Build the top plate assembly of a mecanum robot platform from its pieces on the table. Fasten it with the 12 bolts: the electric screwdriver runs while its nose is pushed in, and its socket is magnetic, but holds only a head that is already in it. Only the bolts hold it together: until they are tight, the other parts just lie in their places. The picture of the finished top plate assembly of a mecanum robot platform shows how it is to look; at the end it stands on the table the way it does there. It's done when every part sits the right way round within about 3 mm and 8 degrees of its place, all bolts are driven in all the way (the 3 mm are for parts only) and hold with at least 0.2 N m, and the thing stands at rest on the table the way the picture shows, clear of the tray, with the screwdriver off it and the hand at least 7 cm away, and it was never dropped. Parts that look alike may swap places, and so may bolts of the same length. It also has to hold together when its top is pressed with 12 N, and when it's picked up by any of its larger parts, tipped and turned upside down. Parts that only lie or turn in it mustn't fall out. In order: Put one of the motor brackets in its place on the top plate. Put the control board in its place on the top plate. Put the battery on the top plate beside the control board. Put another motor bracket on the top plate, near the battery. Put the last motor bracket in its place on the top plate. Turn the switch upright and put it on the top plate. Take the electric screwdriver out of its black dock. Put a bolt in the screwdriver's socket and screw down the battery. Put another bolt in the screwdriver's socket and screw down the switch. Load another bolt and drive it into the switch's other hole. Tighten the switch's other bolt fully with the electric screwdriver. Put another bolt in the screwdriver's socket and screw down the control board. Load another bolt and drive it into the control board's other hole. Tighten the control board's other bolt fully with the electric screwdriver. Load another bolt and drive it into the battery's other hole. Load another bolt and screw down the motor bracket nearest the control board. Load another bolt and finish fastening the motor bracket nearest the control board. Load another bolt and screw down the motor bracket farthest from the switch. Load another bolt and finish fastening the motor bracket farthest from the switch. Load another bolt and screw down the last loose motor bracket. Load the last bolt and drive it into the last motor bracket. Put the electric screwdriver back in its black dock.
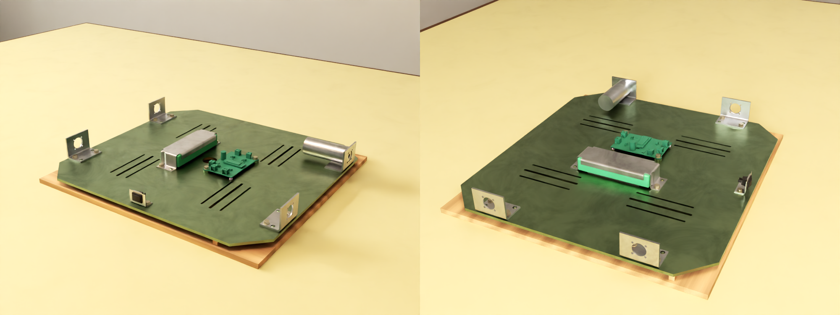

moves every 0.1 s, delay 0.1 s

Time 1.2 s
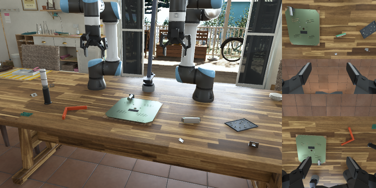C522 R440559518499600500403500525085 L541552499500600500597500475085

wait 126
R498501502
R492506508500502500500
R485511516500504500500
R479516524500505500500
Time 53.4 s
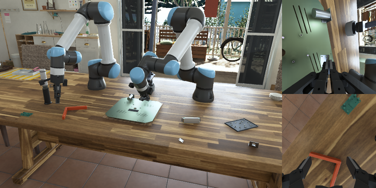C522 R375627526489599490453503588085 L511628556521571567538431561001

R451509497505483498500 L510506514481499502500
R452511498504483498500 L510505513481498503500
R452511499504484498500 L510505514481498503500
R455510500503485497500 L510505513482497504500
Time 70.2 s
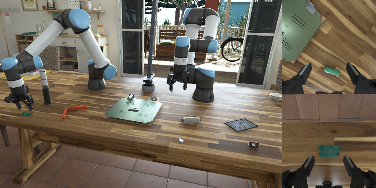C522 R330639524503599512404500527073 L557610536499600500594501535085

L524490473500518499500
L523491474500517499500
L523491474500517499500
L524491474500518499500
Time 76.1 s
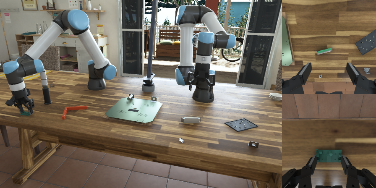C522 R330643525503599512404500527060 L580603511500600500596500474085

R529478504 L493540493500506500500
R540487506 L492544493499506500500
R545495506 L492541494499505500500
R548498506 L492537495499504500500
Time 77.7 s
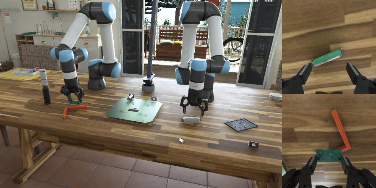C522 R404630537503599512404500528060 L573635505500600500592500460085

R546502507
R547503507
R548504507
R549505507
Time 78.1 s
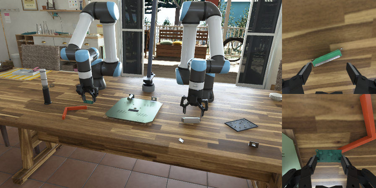C522 R424630540502599512404499528060 L573635505500600500592500460085

R548506507
R548505507
R547504507500501499500
R547504508
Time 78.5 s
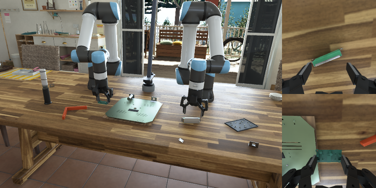C522 R445633543502599512404499528060 L573635505500600500592500460085

R546504508
R547505507
R548506506
R548506506
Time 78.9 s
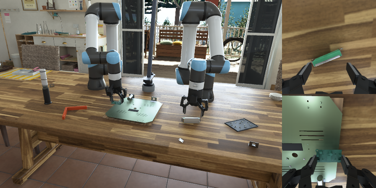C522 R469635547502599512404499529060 L573635505500600500592500460085

R545505506
R541504505
R533503503
R523503502500501499500
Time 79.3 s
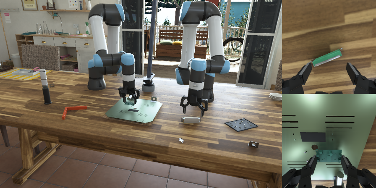C522 R485637550503599512404499529060 L573635505500600500592500460085

R516501501
R510501502
R506500502
R504500501
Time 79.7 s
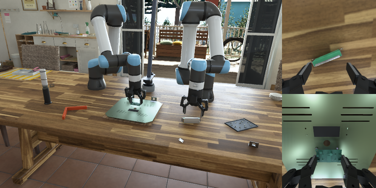C522 R494638551503599512405500530060 L574635505500600500592500460085

hold
hold
hold
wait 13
R500503500
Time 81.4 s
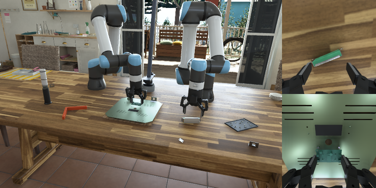C522 R494637551504599512405500530060 L573635505500600500592500460085

R500506500501500500500
R501506500
R501504500
R500504500
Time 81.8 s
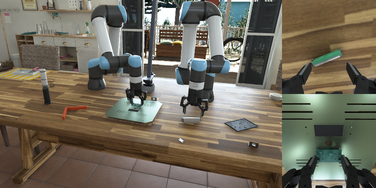C522 R495639551504599513405500530060 L573635505500600500592500460085

R500503500
R500502500
R500502500
hold
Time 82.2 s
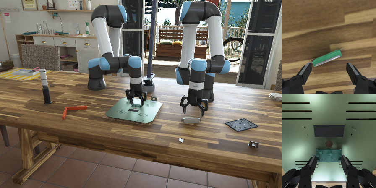C522 R495641551504599513405500530060 L573635505500600500592500460085

hold
hold
hold
hold
hold
R500502500
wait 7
R500501501
R500501501501500500515
R500501501501500500513
hold
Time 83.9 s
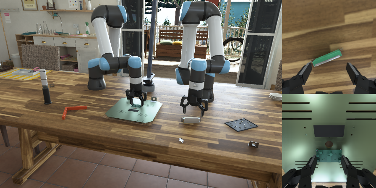C522 R495641551504599513405500530060 L573635505500600500592500460085

R500501500500500500500
hold
hold
hold
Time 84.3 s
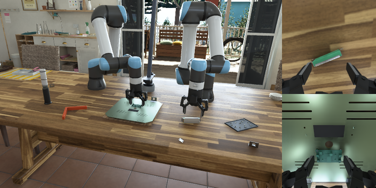C522 R495641551504599513405500530074 L573635505500600500592500460085

hold
R500496500
R499489499
R499483497
R500482497
R500487499
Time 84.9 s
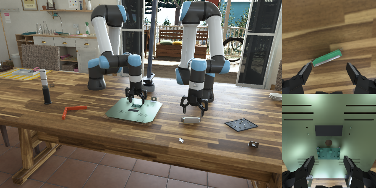C522 R494637551504599513405500530074 L574635505500600500592500460085

R500494500
hold
hold
hold
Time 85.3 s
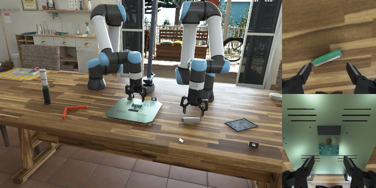C522 R494633550504599513405500530074 L573635505500600500592500460085

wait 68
R499494500 L499500500500503499500
R497484500500500500512 L499500500499506499500
R485479501 L498500501498510498500
R469480503499500501500 L497500501498514498500
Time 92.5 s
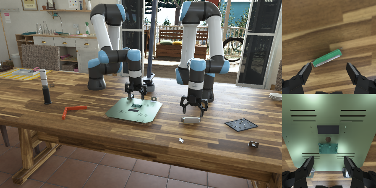C522 R493629550504599512405500530084 L573635505501600499589499454085

R457483505498500501500 L497500502498517498500
R454486506498499501500 L497500502498517497500
R452487506 L497500502498517497500
R452488505499499501500 L497500502498517497500
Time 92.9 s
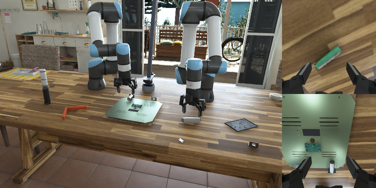C522 R475622552504599510404501529085 L572635506504600495575494434085

R451488505498499501500 L497499502498517497500
R452488504498499502500 L497499501498517496500
R453488504 L497500502498517496500
R453488505499499502500 L496500502498517497500
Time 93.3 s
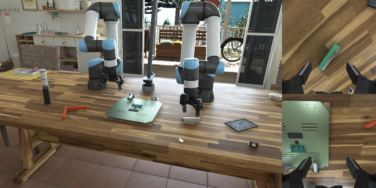C522 R454617554503600507404501528085 L570635506508599491555488417085

R452488506498499502500 L497499502498517496500
R451488506 L497499502498516496460
R451487505499500502500 L496499502499517496460
R451485504498499502500 L497499502499517496460
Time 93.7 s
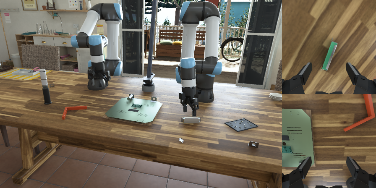C522 R433611556502600505404501527085 L569635507510599486531484406072

R453485504 L497500501499515496472
R452486503499499501500 L497500502499513497500
R454487503499499502500 L498500501499510497500
R457489503499500502500 L499499501499507498500
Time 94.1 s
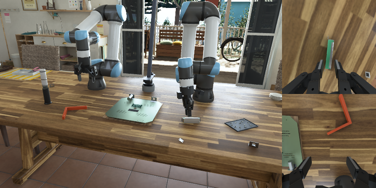C522 R413605558501600502403501526085 L568634508512598482509481402029

R465491502499500501500 L499500501500505499500
R474493502 L499500501500503499500
R483495502 L500500500500502499500
R489497501500500502500 L500500500
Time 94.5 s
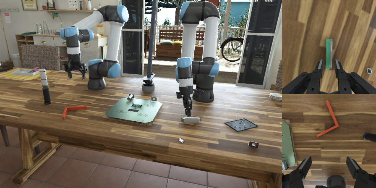C522 R399601559501600500403501526085 L567634508513597481502481402029

R493498500
R495499501
R498500501500500500500
hold
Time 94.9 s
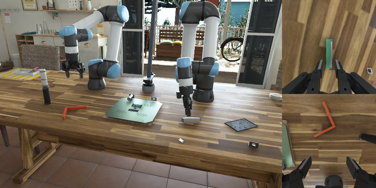C522 R396601559499600500403499526085 L567634508513597481502481402029

hold
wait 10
L500503499
L501509498
L502513498
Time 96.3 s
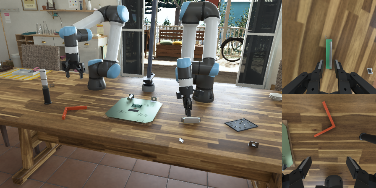C522 R396601559499600500403499526085 L567635508513597481502481402029

L503515498
L502513497499500500500
L501509497
L501505498
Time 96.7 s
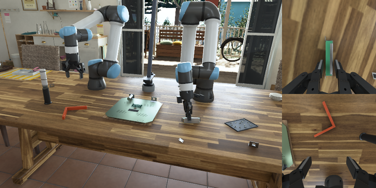C522 R396601559499600500403499526085 L568641507513597481502480402029

L501504499
L500503500
hold
hold
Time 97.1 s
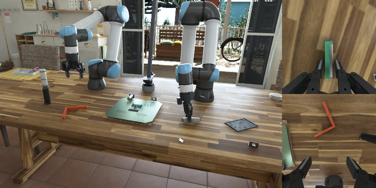C522 R396601559499600500403499526085 L568643506513597481502480402029

hold
hold
L500500500500500500478
hold
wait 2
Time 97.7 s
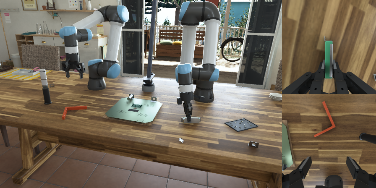C522 R396601559499600500403499526085 L568643507513597480502480402016

hold
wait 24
L500498500
L500490500
L499481500501499500500
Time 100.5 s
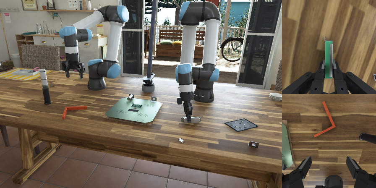C522 R396601559499600500403499526085 L568642507513597481502480402015

L495476501503495501500
L491478504506490502500
L489485506508486503500
L488493506509484502500
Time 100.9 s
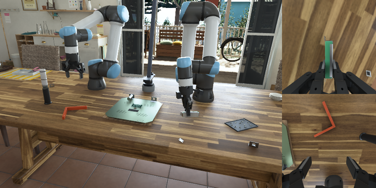C522 R396601559499600500403499526085 L566633508513598487512485402015

L487497506509483502500
L486496506509483501500
L487495506509483500500
R502499499499501500460 L486496506509483499500
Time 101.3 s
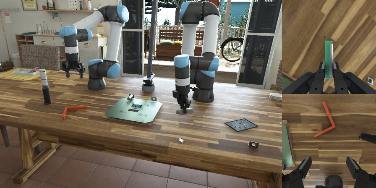C522 R396601559499600500403499526085 L560631510512599502537498407015

R510499498499504500460 L487496506509483499500
R520498497499509500461 L488497505509484498500
R530497495499514500500 L487497505509483497500
R537496494498516500500 L487497506508483496500
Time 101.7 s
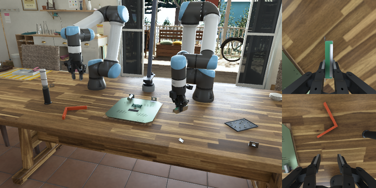C522 R403600558499600499406499535044 L555629513512598518559508420015

R540497493498517500500 L487497506508484496500
R539497493497518500500 L488497506508484495500
R539497493497518499500 L488497505509484494500
R540497494497518498500 L487496505508485494500
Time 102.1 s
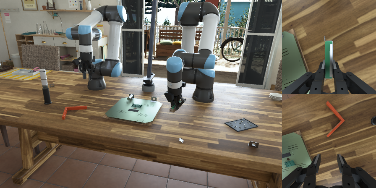C522 R419599555497600495419500558044 L549628516513594533578511438015

R541498493497518497500 L488496505508484493500
R539498493497518497500 L488497505508485492500
R541497492498518497500 L488497505509485491500
R541497492498518497500 L488496505508485491500
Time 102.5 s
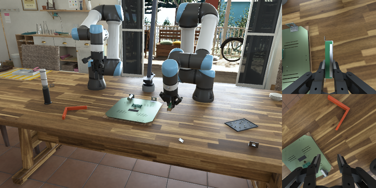C522 R437597552498600492437505578044 L544626518514588546591508459015

R541497491497518497500 L488496506508485490500
R541497491497518496500 L488497506507486489500
R541498491498518496500 L489497505507487489500
R540498492498518495500 L489496505507487489500
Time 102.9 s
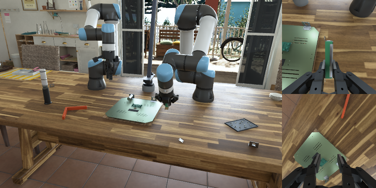C522 R455596549499599489461510592044 L538625520516580558598496480015

R540497493498517495500 L489496505507487488500
R539497493498517495500 L489496505507488488500
R540498493498518495500 L489497505507488487500
R540498492499517494500 L489497505507488487500
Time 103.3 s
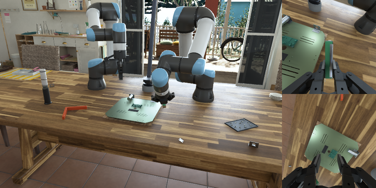C522 R472595546502599486488514598044 L534623523517570569598479497015

R540497492499517494500 L488496505507488486500
R539497492499517494500 L488496505506489486500
R539499492500517494500 L489497505506490486500
R537503492500516494500 L490497505506490485500
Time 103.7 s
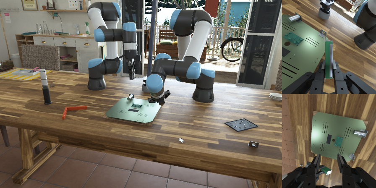C522 R490594543506599484515515598044 L529621525518560578591459511015

R531511492500513495500 L490496505506491485500
R522518494500509496500 L489496504506491485500
R511519495 L489497504506491484500
R503516496 L490497504506492483500
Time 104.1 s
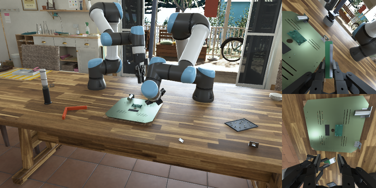C522 R502599540508598483532513594044 L524620527519549585577438518015

R500512497 L489496505505492483500
R500507498 L489496505505493484500
R500505499 L490497505505493484500
L490497505505493483500
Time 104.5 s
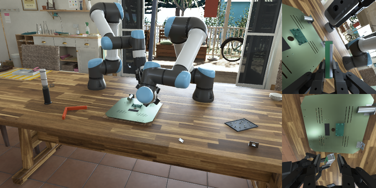C522 R502604539509598483532513594044 L519618529520536591553418521015

R500501499 L489496505505494483500
L489496504505495483500
L490496504505495483500
L490497505505495483500
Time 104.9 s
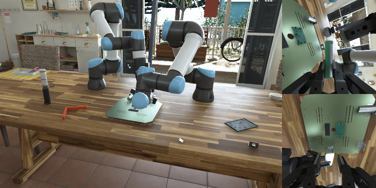C522 R502604538509598483532513594044 L514616531520526594532407519015

L491497505504496484500
L493497504504497486500
L495498502503498490500
L496499501502499493500
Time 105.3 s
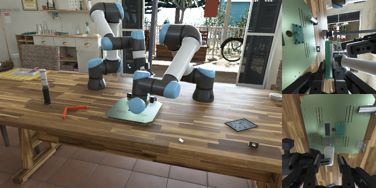C522 R502604538509598483532513594044 L511615532520516597509402514015

L498499501501499496500
L499500500501499498500
hold
L499500500500500499500
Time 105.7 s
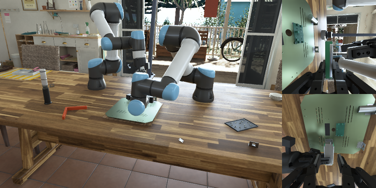C522 R502604538509598483532513594044 L510615533519513597504401513015

hold
L500499500
hold
hold
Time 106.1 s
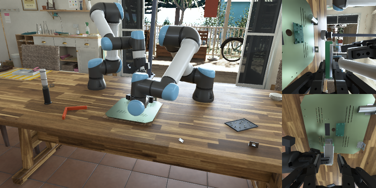C522 R502604538509598483532513594044 L510615533520513597503401513015

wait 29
R500504500
R501511498
R502515497499500500500
R503514497
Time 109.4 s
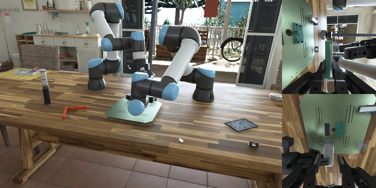C522 R502607538509598483532513594044 L510615533520513597503401513015

R502511498
R500509499
R500505499
R500504499
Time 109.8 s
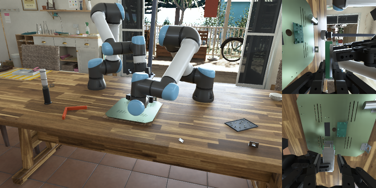C522 R503611537509598482532514594044 L510615533520513597503401513015

R500503499
hold
hold
hold
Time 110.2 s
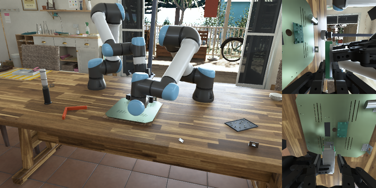C522 R503612537509598482532514594044 L510615533520513597503401513015

hold
R500500500500500500476
hold
hold
L500500500
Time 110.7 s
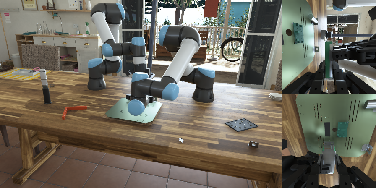C522 R503612537509598482532514594031 L510615533520513597503401513015

hold
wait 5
L500500500500500500515
L500500500500500500514
hold
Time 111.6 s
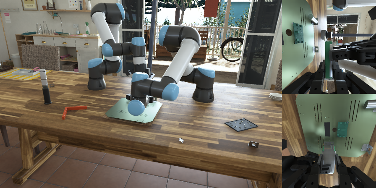C522 R503612537509598482532514594031 L510615533520513597503401513026

hold
hold
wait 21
L500500497
L498499490
